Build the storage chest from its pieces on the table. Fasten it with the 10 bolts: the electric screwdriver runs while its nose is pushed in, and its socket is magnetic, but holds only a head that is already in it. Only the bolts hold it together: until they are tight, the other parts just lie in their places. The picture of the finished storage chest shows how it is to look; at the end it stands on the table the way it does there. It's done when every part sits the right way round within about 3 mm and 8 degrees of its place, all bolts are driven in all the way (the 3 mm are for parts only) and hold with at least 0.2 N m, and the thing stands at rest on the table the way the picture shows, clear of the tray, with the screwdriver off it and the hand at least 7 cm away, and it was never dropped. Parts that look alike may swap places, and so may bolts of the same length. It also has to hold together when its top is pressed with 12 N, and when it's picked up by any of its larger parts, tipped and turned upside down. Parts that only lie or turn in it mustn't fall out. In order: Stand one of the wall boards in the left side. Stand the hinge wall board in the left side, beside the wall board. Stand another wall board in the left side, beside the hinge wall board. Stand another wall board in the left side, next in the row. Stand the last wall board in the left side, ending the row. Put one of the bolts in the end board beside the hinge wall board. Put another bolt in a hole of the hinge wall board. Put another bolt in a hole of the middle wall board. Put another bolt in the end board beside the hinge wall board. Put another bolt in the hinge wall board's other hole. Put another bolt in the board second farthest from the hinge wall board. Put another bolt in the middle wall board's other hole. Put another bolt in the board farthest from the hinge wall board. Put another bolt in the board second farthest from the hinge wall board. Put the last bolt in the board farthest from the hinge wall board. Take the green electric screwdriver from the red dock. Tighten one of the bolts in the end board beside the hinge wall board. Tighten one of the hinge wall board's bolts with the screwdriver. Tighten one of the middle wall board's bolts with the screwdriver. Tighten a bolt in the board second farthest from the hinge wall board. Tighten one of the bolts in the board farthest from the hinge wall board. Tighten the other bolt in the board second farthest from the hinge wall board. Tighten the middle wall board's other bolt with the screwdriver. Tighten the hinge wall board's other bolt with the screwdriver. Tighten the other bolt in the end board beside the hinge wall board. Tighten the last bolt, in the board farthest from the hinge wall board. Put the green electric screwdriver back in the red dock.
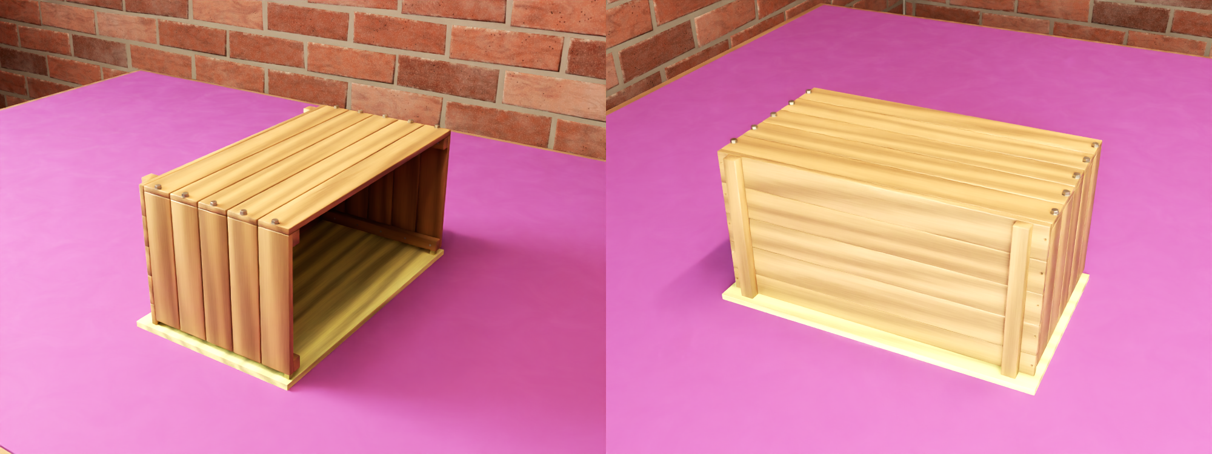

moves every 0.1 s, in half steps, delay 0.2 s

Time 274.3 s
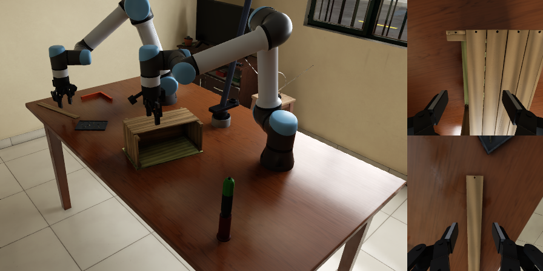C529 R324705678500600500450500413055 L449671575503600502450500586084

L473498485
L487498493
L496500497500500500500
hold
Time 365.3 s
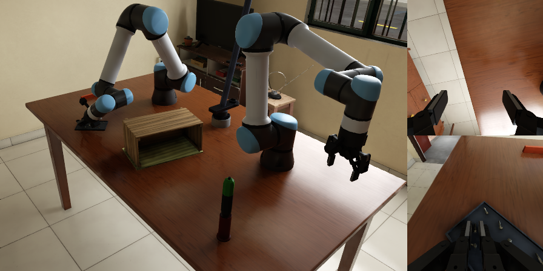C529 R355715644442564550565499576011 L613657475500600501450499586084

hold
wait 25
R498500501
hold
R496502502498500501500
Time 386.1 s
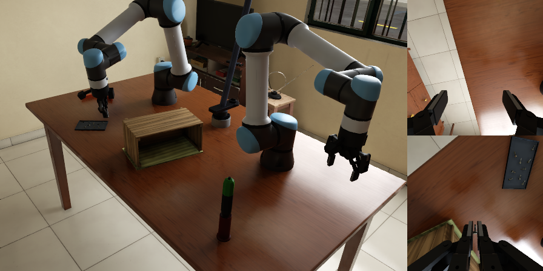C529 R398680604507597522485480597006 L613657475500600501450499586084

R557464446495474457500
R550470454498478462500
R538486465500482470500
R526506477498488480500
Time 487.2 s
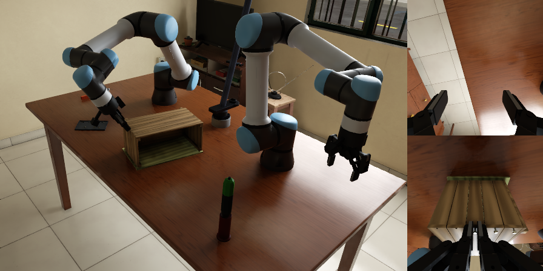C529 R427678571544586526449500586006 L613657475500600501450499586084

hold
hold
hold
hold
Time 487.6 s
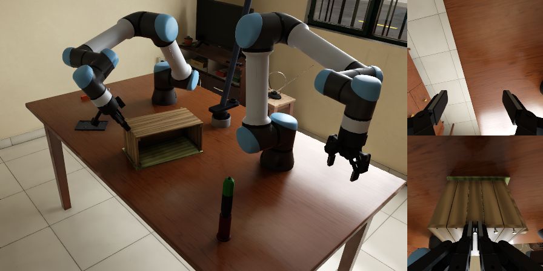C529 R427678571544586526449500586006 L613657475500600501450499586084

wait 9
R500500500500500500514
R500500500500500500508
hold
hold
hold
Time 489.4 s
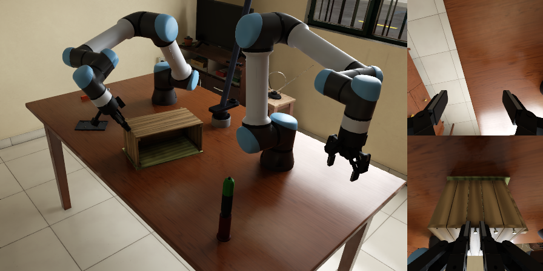C529 R427678571544586526449500586014 L613657475500600501450499586084

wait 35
R500496500
R498486501
R497476504501502502500
R493466508500504504500
R486470521503510510504
R473482538506518519500
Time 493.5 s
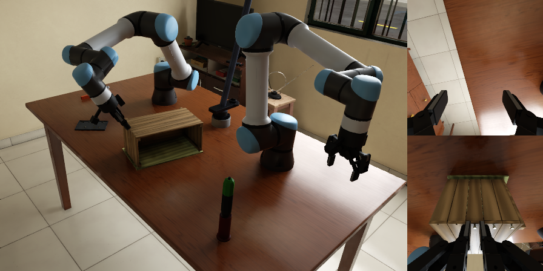C529 R426674572543586526450499587014 L613657475500600501450499586084

R461496553508524527500
R452500567510530535500
R449502573510532540500
R446500575511534542500
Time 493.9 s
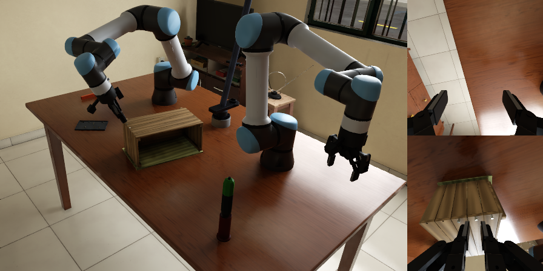C529 R419671581533591525465488593018 L613657475500600501450499586084

R444500576511536542500
R441500576511536542505
R441500576512534543504
R442502577512534543500
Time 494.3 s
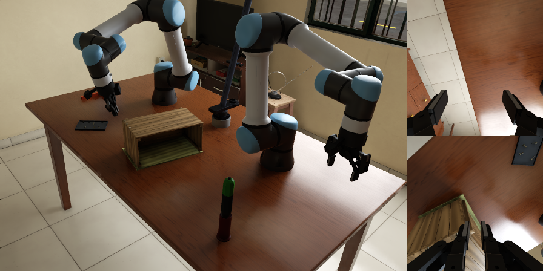C529 R407671598512596527496474596018 L613657475500600501450499586084

R445506578511534542500
R447512579513534541500
R451520573514534542500
R453534564512534543500
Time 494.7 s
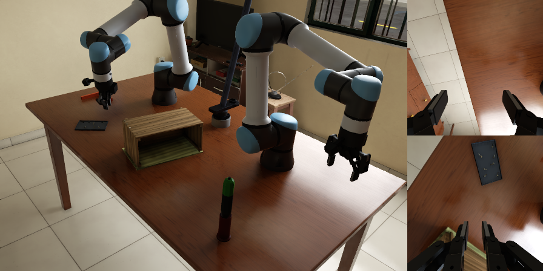C529 R395672615491593535530469590022 L613657475500600501450499586084

R456550558512534543505
R462566548513534541500
R467578541513534541500
R474584539513534541497
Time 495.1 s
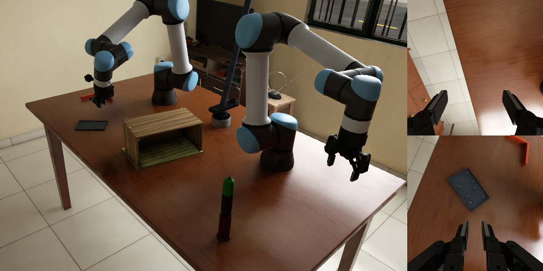C529 R385681629474584547561476576027 L613657475500600501450499586084

R479580537512532539500
R481574531510528535500
R484562525508520527500
R491558516505514518500
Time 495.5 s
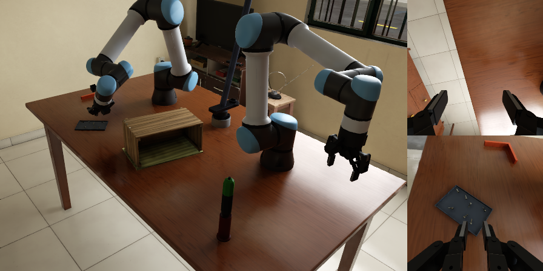C529 R379698637466570562583491556024 L613657475500600501450499586084

R495548507503508510500
R499536503
R500520500
hold
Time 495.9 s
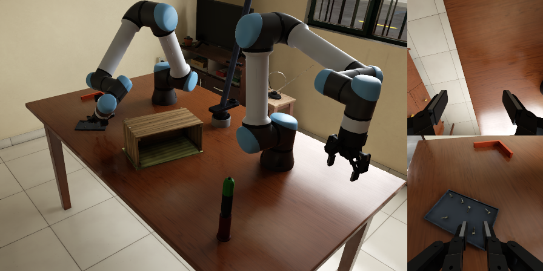C529 R377709640464564568588499547024 L613657475500600501450499586084

R500502500
hold
hold
hold
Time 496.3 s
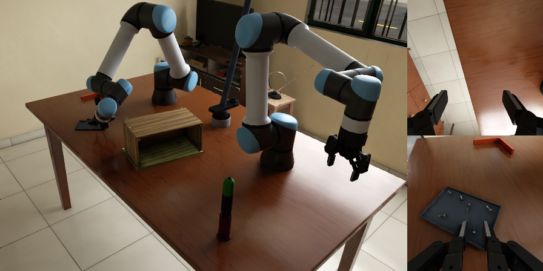C529 R377711640464564568588499548024 L613657475500600501450499586084

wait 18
R500500500500500500492
R500502500
R498506501498502501488
R496508500498504501500
R496508500500504500500
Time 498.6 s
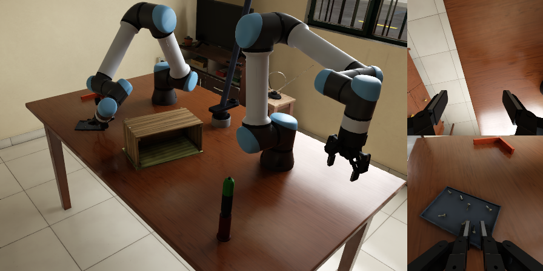C529 R377711640464564568588499548010 L613657475500600501450499586084

R497508499500504500500
R497508499
R497506499
R500506500
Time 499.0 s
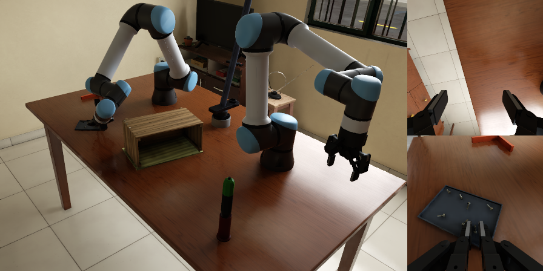C529 R376713640466564569589500545011 L613657475500600501450499586084

R500506500
R500506500
R500504500
R500500500
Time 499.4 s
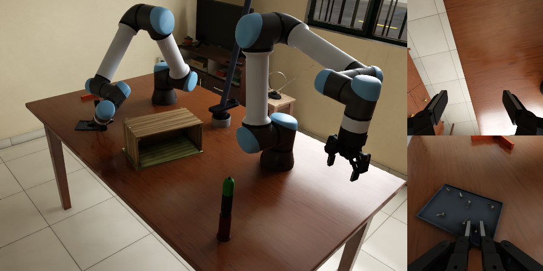C529 R376714640466564569589500545011 L613657475500600501450499586084

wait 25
R500500500500500500496
hold
hold
hold
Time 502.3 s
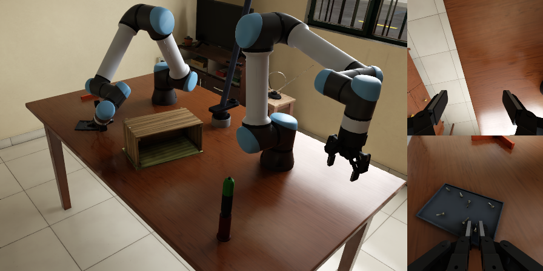C529 R376715640466564569589500545006 L613657475500600501450499586084

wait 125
R500494500
R500486500
R503468501498500501500
R507452501496502502500
R517436498490508503500
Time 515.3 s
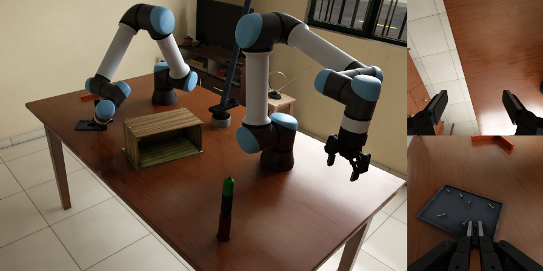C529 R376713640466564568589500545006 L613657475500600501450499586084

R530430497482516505500
R542422498474522507500
R553416496470528507500
R562412496467530507500
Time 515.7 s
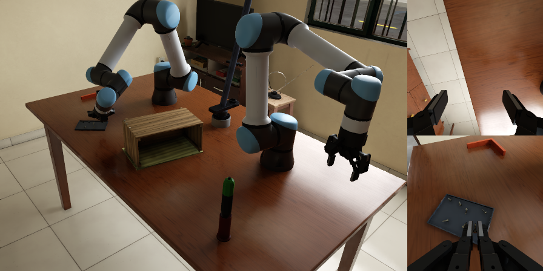C529 R380700640468569565592506539006 L613657475500600501450499586084

R567412493465530508500
R574418489464532509500
R581432490464532509500
R589448488464532509500
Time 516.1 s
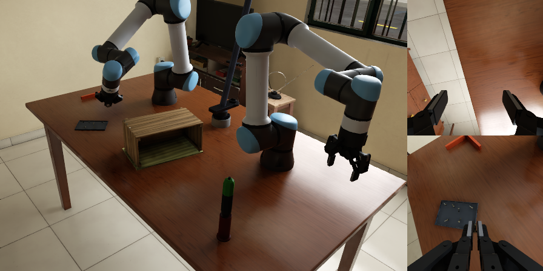C529 R393682639475581552597519517006 L613657475500600501450499586084

R599462485464532509500
R604476486465532508500
R605488488465530508500
R605496488465530508500
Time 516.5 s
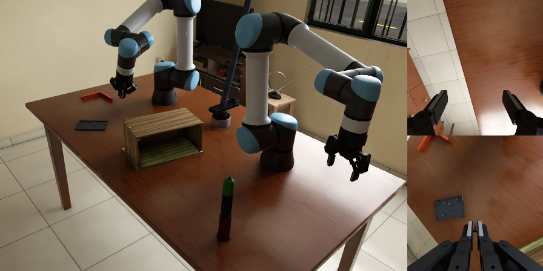C529 R412669636478592534595528487006 L613657475500600501450499586084

R606498490465528508500
R606500490465528508500
R608502489464530509500
R608502489464530509500
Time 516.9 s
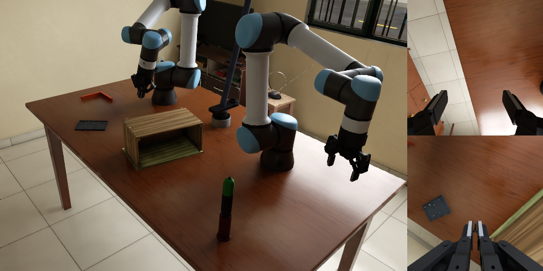C529 R435668634477596515587527460006 L613657475500600501450499586084

R611502490464528509500
R608500489465528508500
R607500487465528508500
R602500487465528508500
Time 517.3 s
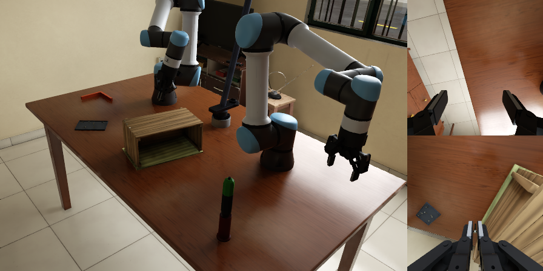C529 R461668631469595493572518433006 L613657475500600501450499586084

R601500488465528508500
R584506491472522506500
R558516493481514503500
R532524496489508501500
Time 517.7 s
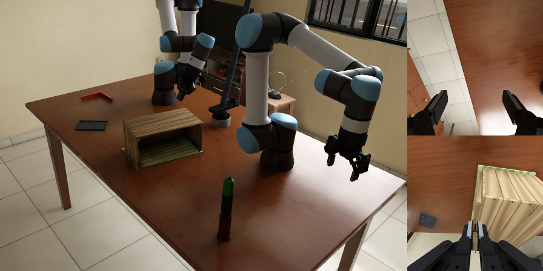C529 R483667629459588477555504417006 L613657475500600501450499586084

R512524498
R502518499
hold
R500504500500500500500
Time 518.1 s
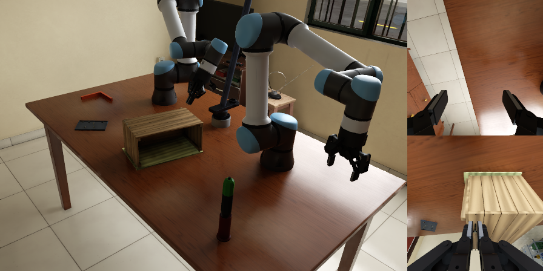C529 R489671628456586474551499414006 L613657475500600501450499586084

hold
hold
hold
hold
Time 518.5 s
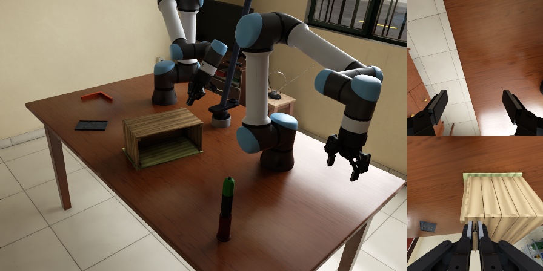C529 R489673628457586473551499414006 L613657475500600501450499586084

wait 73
R500504500
R500508500
R500510500
R500510500
R500508500
R500506500
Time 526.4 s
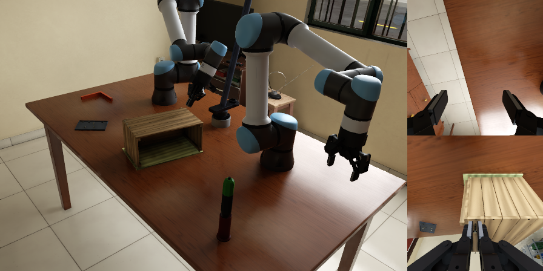C529 R489674628457586473551499414006 L613657475500600501450499586084

R502504499
R502506499
R500506500
R500506500
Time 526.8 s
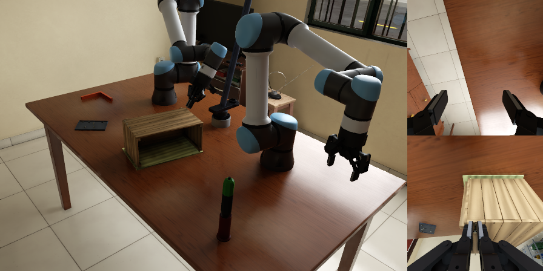C529 R489676628456586473551499414006 L613657475500600501450499586084

R500506500
R500508500
R500508500
R500506500
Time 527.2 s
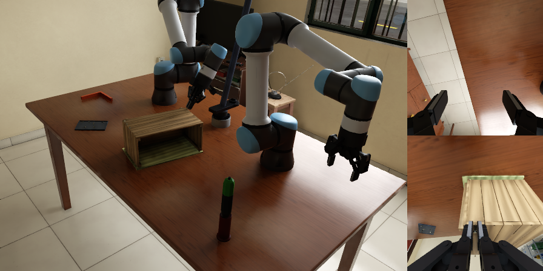C529 R489677628457586473551499414006 L613657475500600501450499586084

R500500500
hold
hold
hold
